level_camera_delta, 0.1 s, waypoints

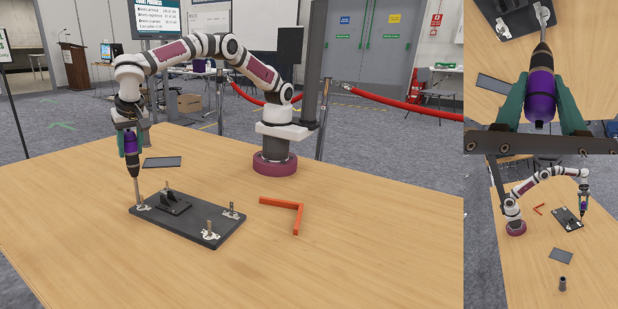R -279 289 739, -22 91 34, -84 0 -55, 36. Camera 1232, 0 38 93, 100 0 0

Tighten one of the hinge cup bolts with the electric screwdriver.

R500502500500499500490
